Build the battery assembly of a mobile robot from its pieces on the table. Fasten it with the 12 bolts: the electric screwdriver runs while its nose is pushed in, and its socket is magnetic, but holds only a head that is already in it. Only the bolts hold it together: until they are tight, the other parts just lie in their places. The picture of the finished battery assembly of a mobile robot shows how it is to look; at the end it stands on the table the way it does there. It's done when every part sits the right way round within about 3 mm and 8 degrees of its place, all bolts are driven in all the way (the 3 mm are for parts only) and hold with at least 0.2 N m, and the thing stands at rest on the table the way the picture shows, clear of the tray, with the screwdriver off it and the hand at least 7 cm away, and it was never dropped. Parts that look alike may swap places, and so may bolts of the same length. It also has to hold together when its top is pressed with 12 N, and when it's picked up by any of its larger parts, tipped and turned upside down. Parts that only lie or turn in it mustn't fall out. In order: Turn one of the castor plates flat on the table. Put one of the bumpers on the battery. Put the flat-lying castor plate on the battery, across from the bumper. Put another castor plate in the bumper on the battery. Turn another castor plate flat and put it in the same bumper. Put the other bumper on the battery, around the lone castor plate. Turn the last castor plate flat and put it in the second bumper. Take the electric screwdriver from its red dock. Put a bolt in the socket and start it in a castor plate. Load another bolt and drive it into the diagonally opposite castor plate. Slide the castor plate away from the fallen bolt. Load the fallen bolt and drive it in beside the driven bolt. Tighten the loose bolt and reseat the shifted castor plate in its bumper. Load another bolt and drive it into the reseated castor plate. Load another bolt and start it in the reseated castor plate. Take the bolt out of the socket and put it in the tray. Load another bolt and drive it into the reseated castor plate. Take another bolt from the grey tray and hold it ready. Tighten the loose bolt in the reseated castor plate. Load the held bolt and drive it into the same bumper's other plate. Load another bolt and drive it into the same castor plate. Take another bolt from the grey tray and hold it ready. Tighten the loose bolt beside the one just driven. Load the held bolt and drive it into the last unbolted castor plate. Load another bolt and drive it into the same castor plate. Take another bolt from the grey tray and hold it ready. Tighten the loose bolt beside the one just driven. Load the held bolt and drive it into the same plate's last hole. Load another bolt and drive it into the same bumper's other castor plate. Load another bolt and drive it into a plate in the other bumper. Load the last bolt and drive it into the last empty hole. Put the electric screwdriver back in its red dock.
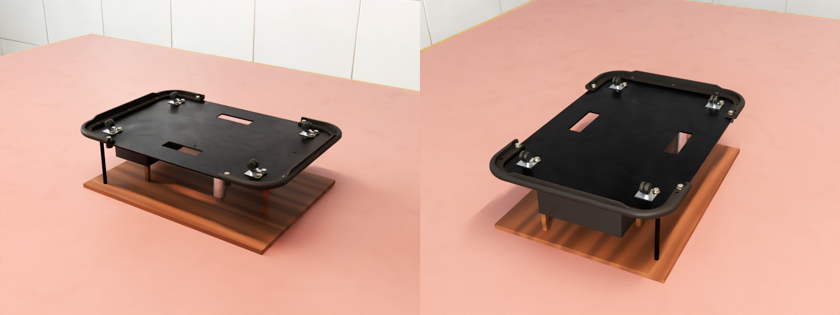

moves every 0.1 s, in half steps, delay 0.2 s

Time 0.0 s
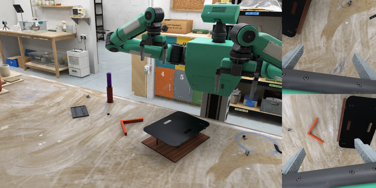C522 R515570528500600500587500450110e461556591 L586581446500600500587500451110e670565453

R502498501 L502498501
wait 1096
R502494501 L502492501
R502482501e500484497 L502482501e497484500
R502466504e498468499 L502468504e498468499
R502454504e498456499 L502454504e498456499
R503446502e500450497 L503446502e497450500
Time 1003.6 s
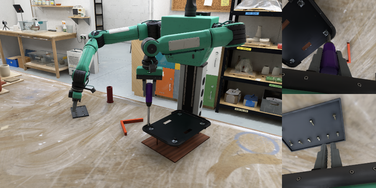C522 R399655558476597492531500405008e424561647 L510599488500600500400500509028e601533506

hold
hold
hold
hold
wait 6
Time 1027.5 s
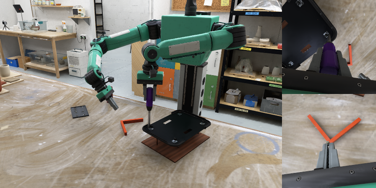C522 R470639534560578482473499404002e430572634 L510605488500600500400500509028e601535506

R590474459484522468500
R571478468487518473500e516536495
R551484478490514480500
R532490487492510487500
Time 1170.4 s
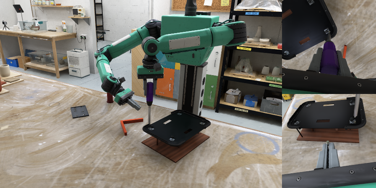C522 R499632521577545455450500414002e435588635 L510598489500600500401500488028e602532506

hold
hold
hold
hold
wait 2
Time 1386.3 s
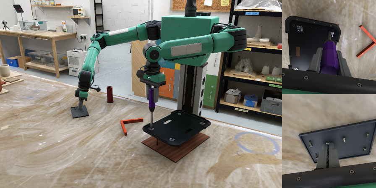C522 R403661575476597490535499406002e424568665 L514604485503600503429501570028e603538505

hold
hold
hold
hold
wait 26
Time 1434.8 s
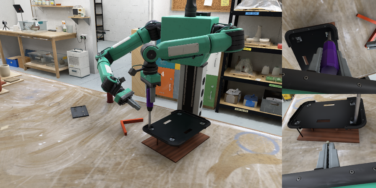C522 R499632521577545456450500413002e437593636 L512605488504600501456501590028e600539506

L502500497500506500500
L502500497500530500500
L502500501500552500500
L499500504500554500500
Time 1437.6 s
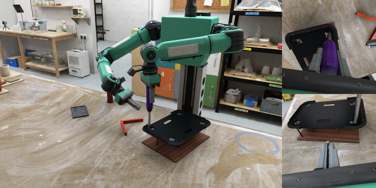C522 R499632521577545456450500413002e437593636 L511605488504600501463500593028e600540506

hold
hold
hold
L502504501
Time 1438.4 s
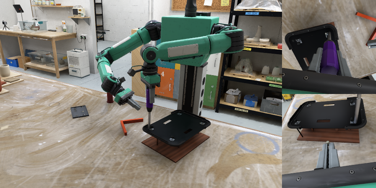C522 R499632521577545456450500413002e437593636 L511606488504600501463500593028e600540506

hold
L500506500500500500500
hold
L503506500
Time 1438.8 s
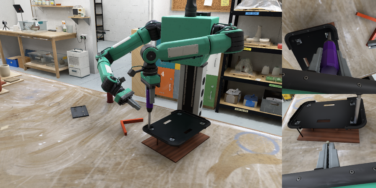C522 R499632521577545456450500413002e437593636 L511606488504600501463501593028e600540506

hold
L503506502
hold
L502506501
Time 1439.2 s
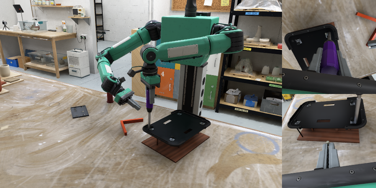C522 R499632521577545456450500413002e437593636 L511606488504600502463500593028e600540506

hold
hold
L503506500
hold
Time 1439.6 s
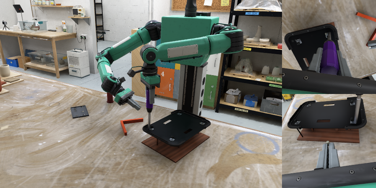C522 R499632521577545456450500413002e437593636 L511606488505600501463500593028e600540506

hold
hold
hold
hold
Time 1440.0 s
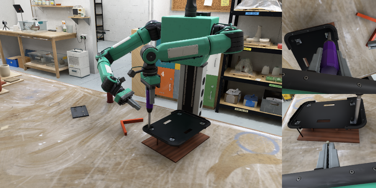C522 R499632521577545456450500413002e437593636 L511607488504600502462500593028e600540506

hold
hold
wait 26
L503500500
L503496500
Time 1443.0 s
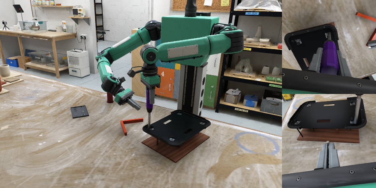C522 R499632521577545456450500413002e437593636 L511607488504600502463500593028e600540506

L503494500
L503494500
L503492500
L503488502
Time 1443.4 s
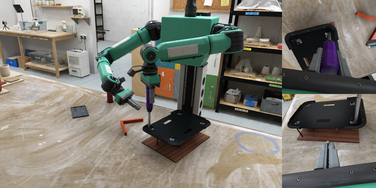C522 R499632521577545456450500413002e437593636 L511606487504600502463500593028e600540506

L503484502
L504480501
L503486502
L502488501
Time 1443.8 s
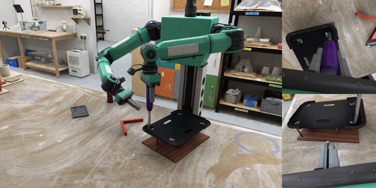C522 R499632521577545456450500413002e437593636 L512604487504600501463501593028e600539506

L500488503
L502486504
L503486502
L503484500
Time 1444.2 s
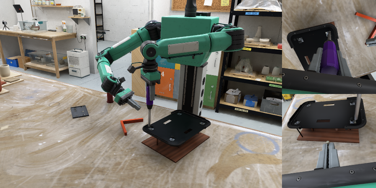C522 R499632521577545456450500413002e437593636 L511602487504600501463501593028e600538506

L503484500
L502484501
L500486503
L502486504
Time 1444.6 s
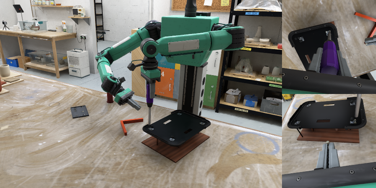C522 R499632521577545456450500413002e437593636 L512599487504600501463500593028e600537506

L503486502
L503486502
hold
hold
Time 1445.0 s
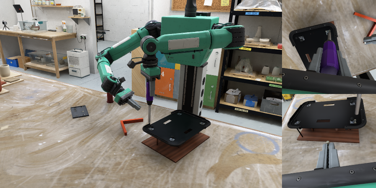C522 R499632521577545456450500413002e437593636 L511597488504600501463500593028e600536506

hold
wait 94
L502496504500498500500
L500494507500494500500
L498492513500486500500
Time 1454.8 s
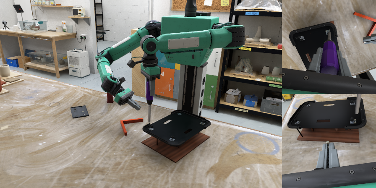C522 R499632521577545456450500413002e437593636 L511597488504600501463500593028e600535506

L496490522500478500500
L493488532500470500500
L491486538500462500500
L488484546500454500500e488484506
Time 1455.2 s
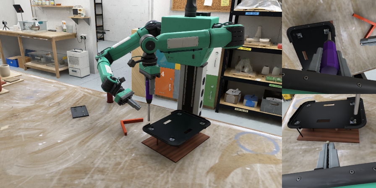C522 R499632521577545456450500413002e437593636 L511596490504600502454500589028e600535507

L485480554500448500500
L486478556500444500500
L486482556500442500500
L484482553500444500500
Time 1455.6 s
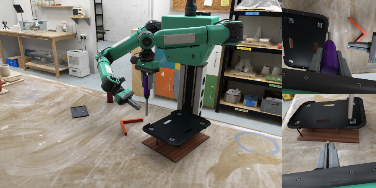C522 R499632521577545456450500413002e437592636 L507593500504600503427501568028e598531508

L482480554500444500500
L484480555500446500500
L485482546500450500500
L489484539502458501500
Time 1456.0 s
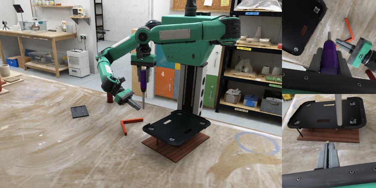C522 R499632521577545456450500413002e437593636 L503590511502600504405501532028e595528509

L492488531502468501500
L496490522499478502500
L501492516500486500500
L503494510500492500500
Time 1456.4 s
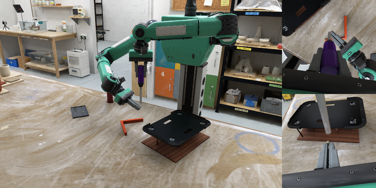C522 R499632521577545456450500413002e437593636 L500587520500600505400500500028e593525511

L502496504
hold
hold
hold
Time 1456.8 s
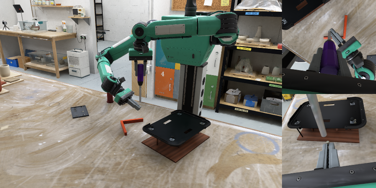C522 R499632521577545456450500413002e437593636 L499586522500600505400500493028e592524511

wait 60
L503500500
L503508500
L503514500
L503516500
L503514500
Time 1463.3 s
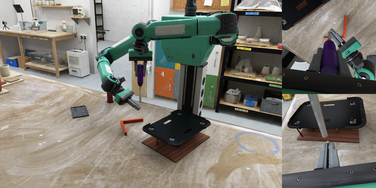C522 R499632521577545456450500413002e437593636 L499587522500600505400500493028e592524511

R502496501 L502510501
L502504501
L503500500
L504500498
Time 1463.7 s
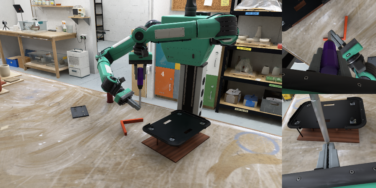C522 R499632521577545456450500413002e437593636 L499591522500600505400500493028e592526511

L506500499500498500500
L506498502
L505496504500496500500
L502498504500494500500
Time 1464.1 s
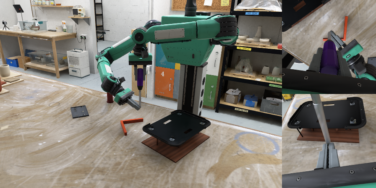C522 R499632521577546456450500413002e437592636 L499592521500600505400500493028e592527511

L500498500500492500500
L501498498500492500500
hold
L508498503499506502500
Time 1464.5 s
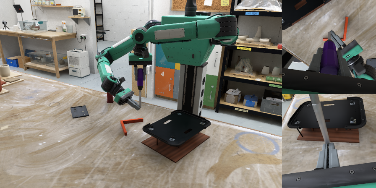C522 R499632521577546456450500413002e437592636 L499592522500600505401500488028e592527511

L506498505499514502500
L502498504500520500500
L499500502
L501500498500498500500
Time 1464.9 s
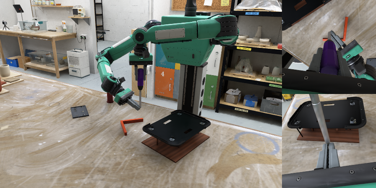C522 R499632521577546456450500413002e437592636 L500592522499600504400500492028e593526511

L504498498500490500500
L506498499
hold
L504498501
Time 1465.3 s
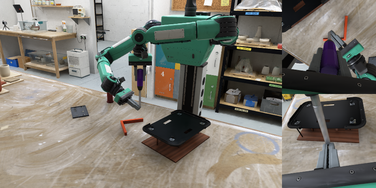C522 R499631521577545456450500413002e437592636 L499592521500600505400500494028e592527511

hold
hold
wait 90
R503498502500500500514
R503498502500500500509
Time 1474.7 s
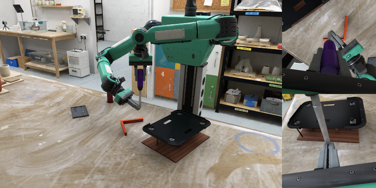C522 R499632521577546456450500413002e437592636 L499592521499600505400500493028e592527511

hold
hold
R502498501 L503494502
R498496503 L504492501
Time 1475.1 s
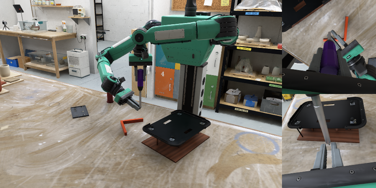C522 R499632521577545456450500413011e437592636 L499593521500600504400500493028e592527511

R487494508500500503500 L508490493
R475494514501496506500 L513492482
R461498523504492511503 L523494469
R446504532508488516500 L532494457e527500490
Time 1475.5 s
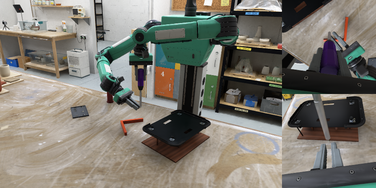C522 R497631522577547456450500413011e436592637 L500592520500600504400500493028e593527511

R433510543511482523496 L540496443
R420514551512478531500 L549498427
R409518552513476537500 L558502418
R404522549513472540500 L563506415
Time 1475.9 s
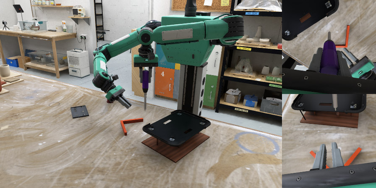C522 R483633530574559467460499408010e433587639 L507591509500600505400500493028e599527508

R399522549512472541500 L564506413
R398524551510472540500e489460494 L559506414
R392526555509472542500 L554506413
R393526550506472542503 L551508411
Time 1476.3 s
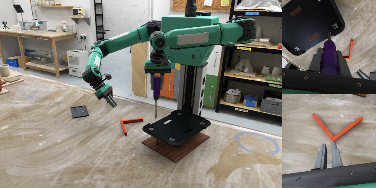C522 R462638540558581486479498402010e429578640 L520593490500600505400500493028e611529505

R394526549502472544503 L549510417
R394524549501472543497 L543512432
R394522549498472543500 L534510451
R393522547497472545500 L526508462
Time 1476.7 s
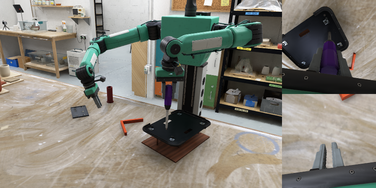C522 R438644551532595498500498400010e427571643 L531596472500600505400500493028e617532503

R395522544493472542500 L519508474
R395524541492472541500 L512506487
R406524540493474537500 L506502495
R419520535492478531503
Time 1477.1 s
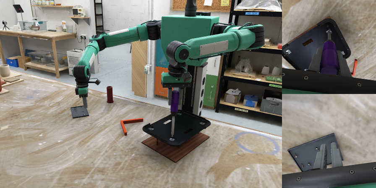C522 R415649561501600498522498402010e425568650 L536599464500600505400500493028e619535502

R439516529493484527500e498496523
R455514521495488521497
R472508511496492512500
R488506506498496506500
